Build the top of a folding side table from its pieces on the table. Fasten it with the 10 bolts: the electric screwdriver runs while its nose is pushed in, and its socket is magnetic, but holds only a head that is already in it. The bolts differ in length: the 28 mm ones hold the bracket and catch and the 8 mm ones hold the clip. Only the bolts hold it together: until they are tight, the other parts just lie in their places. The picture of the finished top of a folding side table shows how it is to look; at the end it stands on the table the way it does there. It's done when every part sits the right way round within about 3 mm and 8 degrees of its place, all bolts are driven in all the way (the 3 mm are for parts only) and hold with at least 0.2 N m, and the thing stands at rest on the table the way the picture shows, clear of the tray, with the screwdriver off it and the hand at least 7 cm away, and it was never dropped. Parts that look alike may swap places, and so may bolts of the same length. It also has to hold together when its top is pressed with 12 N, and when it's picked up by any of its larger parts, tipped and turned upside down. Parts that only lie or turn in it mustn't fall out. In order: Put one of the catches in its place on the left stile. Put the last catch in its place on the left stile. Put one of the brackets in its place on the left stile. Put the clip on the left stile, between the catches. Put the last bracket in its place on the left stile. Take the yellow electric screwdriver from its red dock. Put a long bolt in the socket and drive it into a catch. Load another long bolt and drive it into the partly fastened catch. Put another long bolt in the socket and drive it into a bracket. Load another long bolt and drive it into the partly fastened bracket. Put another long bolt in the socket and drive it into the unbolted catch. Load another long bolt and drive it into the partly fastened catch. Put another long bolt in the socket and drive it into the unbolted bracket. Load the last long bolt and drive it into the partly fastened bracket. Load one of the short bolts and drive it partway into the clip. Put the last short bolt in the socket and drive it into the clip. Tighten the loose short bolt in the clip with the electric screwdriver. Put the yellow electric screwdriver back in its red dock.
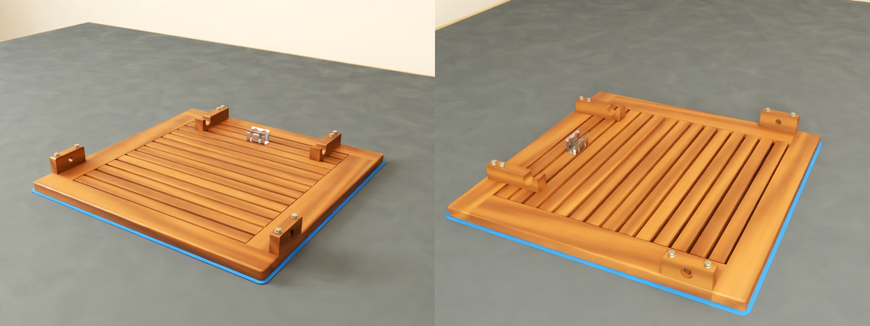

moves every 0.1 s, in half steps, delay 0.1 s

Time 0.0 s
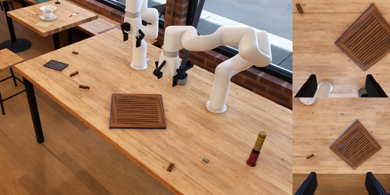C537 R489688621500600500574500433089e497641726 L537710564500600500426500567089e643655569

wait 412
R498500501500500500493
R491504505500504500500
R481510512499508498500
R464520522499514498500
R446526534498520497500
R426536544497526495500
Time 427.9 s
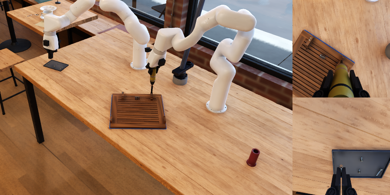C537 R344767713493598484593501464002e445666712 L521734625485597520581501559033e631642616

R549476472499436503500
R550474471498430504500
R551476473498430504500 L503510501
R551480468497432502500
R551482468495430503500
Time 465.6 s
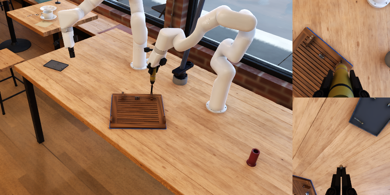C537 R390750688517595475492527596002e474646717 L521735627481597518573501568033e633642616

R563490480485432509500
R559494482482432509500
R561494481480432510500
R561496481479432511500
R562494478479434511500
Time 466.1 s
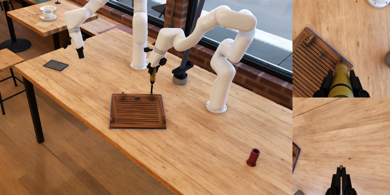C537 R406748683525593473437537568002e483643716 L521735628482597518573501568033e633642616

R563496480477432509500 L503510501
R559500482476434510500
R560502484474434511500
R561500481475436513500 L500506500
R561500481473436514500
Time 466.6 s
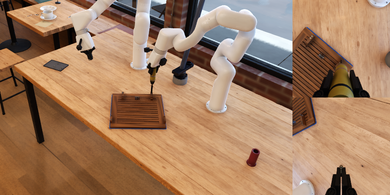C537 R422748678532590470408537512002e493641716 L521735628481597518573501568033e633642616

R561504481472436512500 L500508500
R559504482472438512500
R560502479470438512500
R557502481471440513500
R558504483471442513500 L501508502
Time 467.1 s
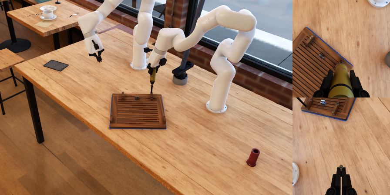C537 R437748673539586468415521452002e502641716 L521735628482597518573501568033e632642616

R550502486474450511500e528502499
R540502489477460509500 L502510499
R528502492483472506500
R520502495489482505500
R510500496494490501500
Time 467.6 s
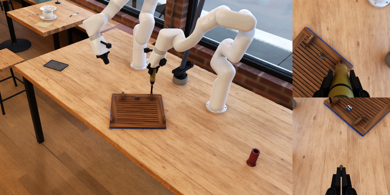C537 R448749670544583466437501422002e508641717 L521735627482597518573501569033e632642616

hold
R500500500
L503508501
hold
L503510501
